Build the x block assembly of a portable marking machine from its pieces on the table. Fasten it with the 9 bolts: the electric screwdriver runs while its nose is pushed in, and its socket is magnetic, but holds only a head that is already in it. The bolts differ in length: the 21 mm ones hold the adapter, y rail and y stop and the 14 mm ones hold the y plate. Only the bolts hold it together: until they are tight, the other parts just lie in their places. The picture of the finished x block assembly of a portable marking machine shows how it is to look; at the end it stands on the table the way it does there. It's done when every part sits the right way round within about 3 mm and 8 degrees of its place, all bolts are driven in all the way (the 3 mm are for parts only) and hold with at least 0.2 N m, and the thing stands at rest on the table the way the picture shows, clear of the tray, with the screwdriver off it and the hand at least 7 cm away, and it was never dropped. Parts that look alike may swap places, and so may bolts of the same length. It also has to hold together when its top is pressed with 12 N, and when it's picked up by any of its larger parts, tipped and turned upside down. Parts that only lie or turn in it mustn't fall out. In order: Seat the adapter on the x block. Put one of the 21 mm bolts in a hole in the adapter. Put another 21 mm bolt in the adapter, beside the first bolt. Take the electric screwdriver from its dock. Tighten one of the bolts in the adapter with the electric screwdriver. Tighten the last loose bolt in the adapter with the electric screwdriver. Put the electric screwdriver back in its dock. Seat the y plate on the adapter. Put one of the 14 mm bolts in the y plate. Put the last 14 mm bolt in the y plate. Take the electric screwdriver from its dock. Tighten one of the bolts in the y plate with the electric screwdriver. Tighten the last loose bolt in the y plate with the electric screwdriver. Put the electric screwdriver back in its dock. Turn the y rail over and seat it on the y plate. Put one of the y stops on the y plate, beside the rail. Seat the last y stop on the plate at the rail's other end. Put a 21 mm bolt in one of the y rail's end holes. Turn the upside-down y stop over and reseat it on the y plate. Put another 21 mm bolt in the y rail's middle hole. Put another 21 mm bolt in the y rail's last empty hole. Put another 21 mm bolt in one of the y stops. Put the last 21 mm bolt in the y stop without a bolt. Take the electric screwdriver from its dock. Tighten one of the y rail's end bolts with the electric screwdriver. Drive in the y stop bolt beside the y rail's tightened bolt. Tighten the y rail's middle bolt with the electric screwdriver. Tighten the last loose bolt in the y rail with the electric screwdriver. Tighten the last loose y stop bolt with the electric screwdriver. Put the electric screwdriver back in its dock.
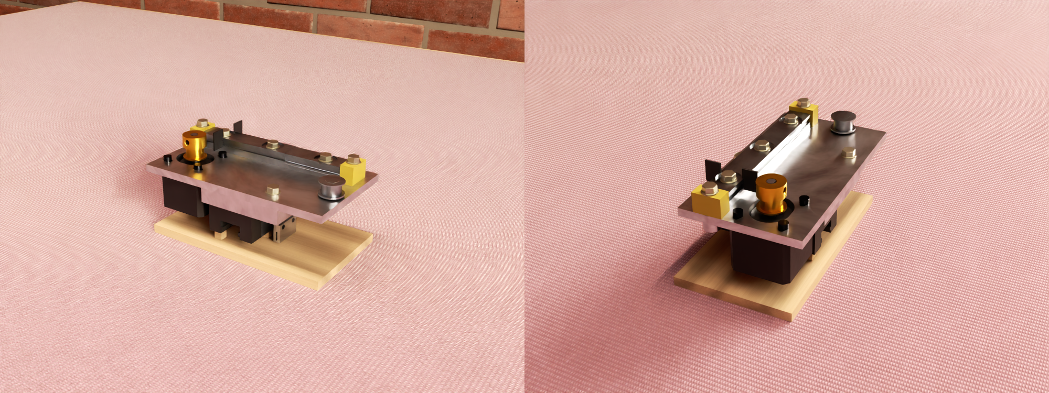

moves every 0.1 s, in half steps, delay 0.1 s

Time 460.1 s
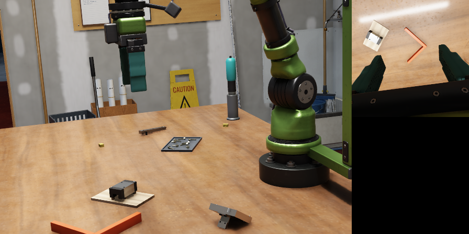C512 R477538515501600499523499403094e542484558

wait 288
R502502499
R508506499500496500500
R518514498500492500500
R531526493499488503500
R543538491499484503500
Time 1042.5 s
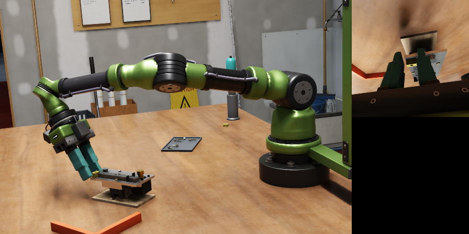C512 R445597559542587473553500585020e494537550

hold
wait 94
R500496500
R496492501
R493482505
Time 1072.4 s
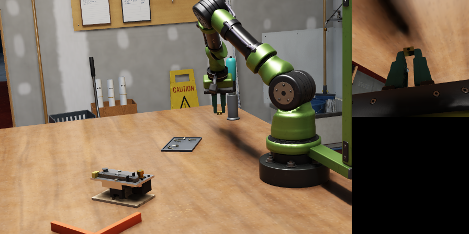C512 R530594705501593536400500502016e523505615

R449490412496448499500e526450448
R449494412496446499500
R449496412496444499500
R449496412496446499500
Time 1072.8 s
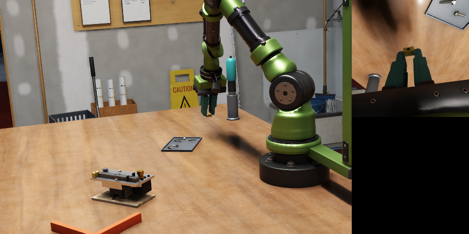C512 R519592686489594531407501464016e529494603

R451500411496446499500
R454502408496444501500
R456504407499444503500
R457506405499444503500
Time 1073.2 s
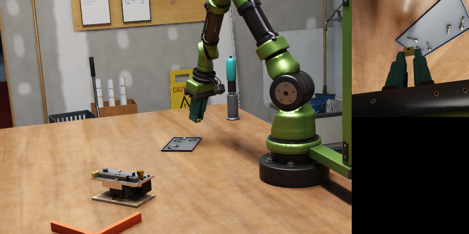C512 R509591667478595522429500430016e537487596

R461508403499444503500
R464512405499444503500
R464514407499444504500
R465516408499444504500
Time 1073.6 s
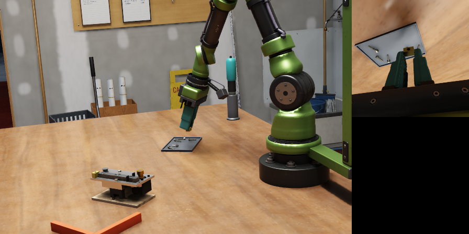C512 R501593646469594511463499407016e544483591

R468520410499446504500
R473524412500448506500
R478528427502454506500
R482530445501464504500
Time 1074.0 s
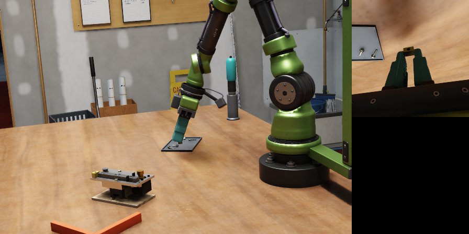C512 R494597627464593498503499400016e545483590

R489530464499478503500
R494528479501488502500
R499522492
R499514498
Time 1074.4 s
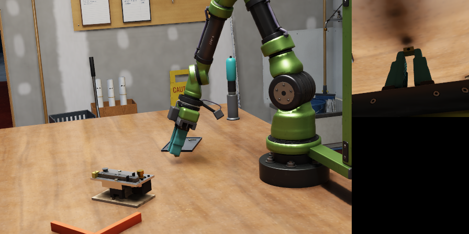C512 R492604618463593492521500402016e542485594

hold
R500502500
hold
hold
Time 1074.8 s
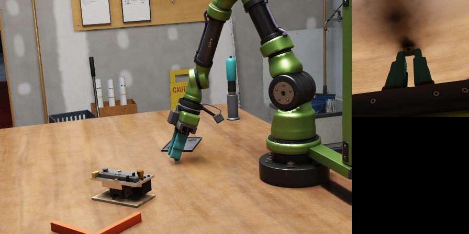C512 R492606618463593492522500402016e541485595

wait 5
R500504500
R500506500
R500506500
R500504500498500501500
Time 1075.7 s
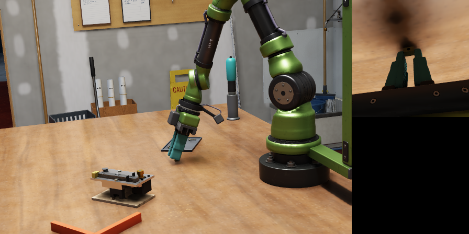C512 R492606618463593492522500402016e541486596

R500506500e492504501
R500506500
R500506500
Re490502497
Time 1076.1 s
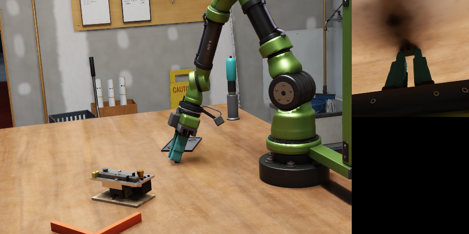C512 R492607618463592491522499402016e539486596

R500500500e500500500
hold
hold
hold
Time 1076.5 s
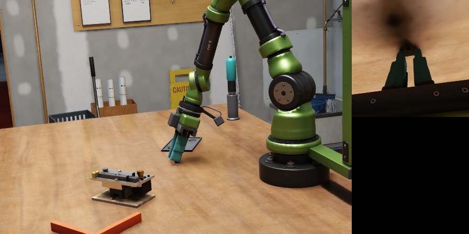C512 R492607618463592491522500402016e540486596

hold
hold
hold
hold
R500500500500500500533
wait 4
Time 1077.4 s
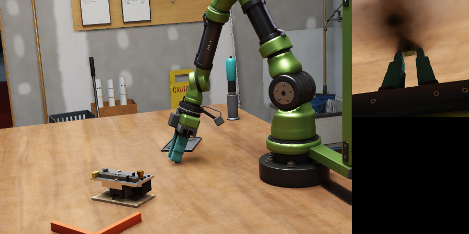C512 R492607618463592491522500402030e540486596

hold
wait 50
R500498500
R503492501501500497500
R503488501500500489500
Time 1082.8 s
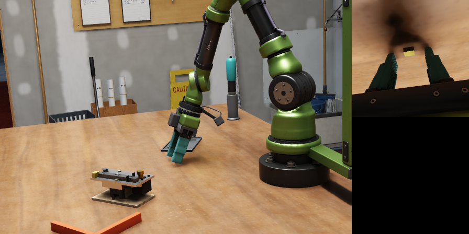C512 R492607618463592491522500402049e540486596

R502486499501498480500
R501488497504498471500
R499492496507500459483
R495494498508500450500
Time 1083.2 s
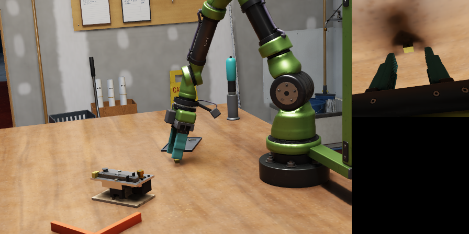C512 R492605618475597493523498403049e537485590

R494496500508500446500
R494496502510500445500
R494496502512500445500
R494494500515500446500
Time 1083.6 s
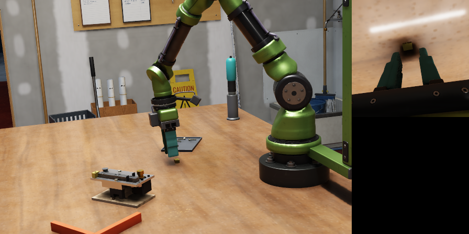C512 R491603617512599498522496403032e523491581

R496494499515498446500
R496494499515498446500
R493496498515498446500
R490496497512500451500
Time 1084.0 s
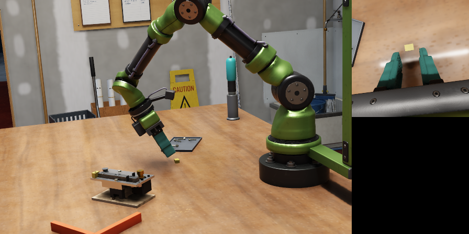C512 R489602617550586509522497402032e508504575

R493496498512500457500
R496496499509500467500
R497496499506500476500
R497498499504500488500
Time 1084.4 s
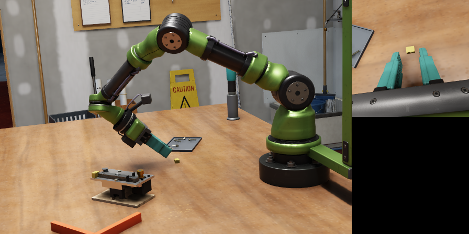C512 R488601617574565516522499402032e498519572

hold
hold
hold
hold
hold
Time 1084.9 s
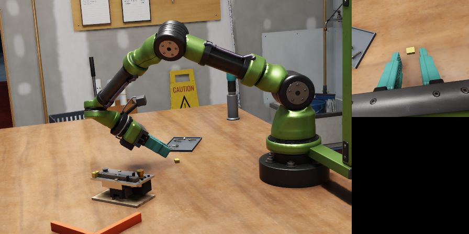C512 R487601617577561517522500402032e496521572

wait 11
R505502502
R511502502499500498500
R520504503
R525508506e504494492
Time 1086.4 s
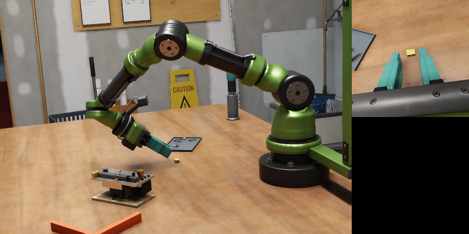C512 R489601617578560517522500402032e496521572

R528514507
R527516509
R520516508
R510516503
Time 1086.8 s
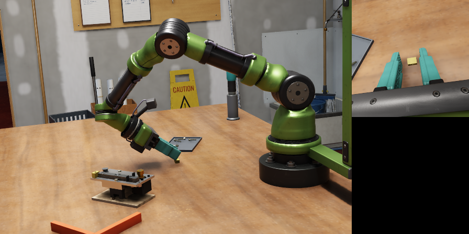C512 R495604619578560517522500402032e497520571

R504514501
R503508501
R500504500
hold
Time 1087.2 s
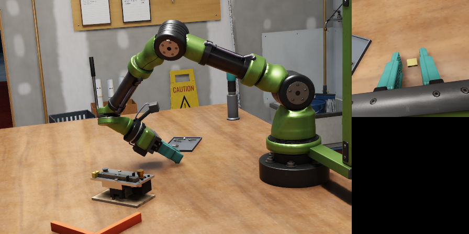C512 R496607619578560517522500402032e496521572

hold
R500500500500500500468
hold
hold
hold
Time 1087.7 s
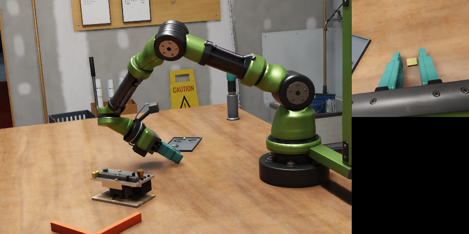C512 R496607619578560517522500402022e496521572

hold
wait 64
R500496500
R498488501
R497474499501500502500
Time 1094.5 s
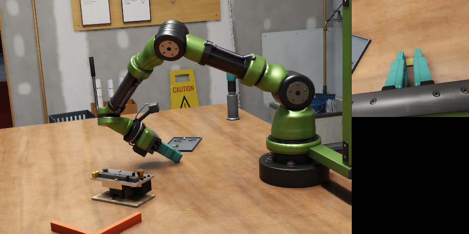C512 R496606619578560517522500402016e496521572

R495460493504498505500
R492446484510498509500
R487434475518500515500
R481428464525500521500
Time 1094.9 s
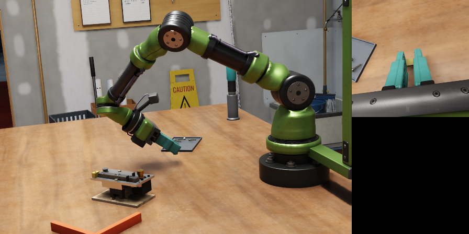C512 R495598618575563520523504403016e500515569

R475430454529500528500
R469434443532500535500
R468440435531502540500
R468448429529504545500
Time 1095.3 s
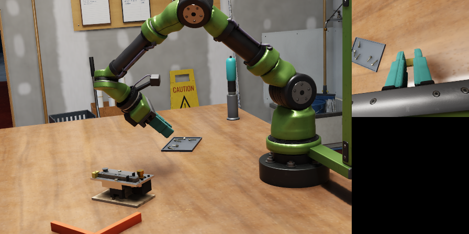C512 R489584608561572534519528406016e513501558

R470456424528504549500
R473464418523506553500
R476472415518508557500
R478482414513508559500e580468486
